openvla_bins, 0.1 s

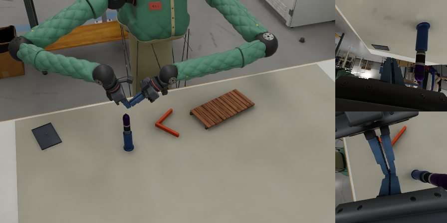R -178 -30 1787, 41 58 70, 28 65 -70, 2. L -156 -41 1785, -79 58 21, 29 65 -70, 5. Base. Camera 1357, 1 -74 -68

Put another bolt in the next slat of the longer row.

128 128 128 128 127 127 38 128 128 128 128 128 128 1 128 128 128
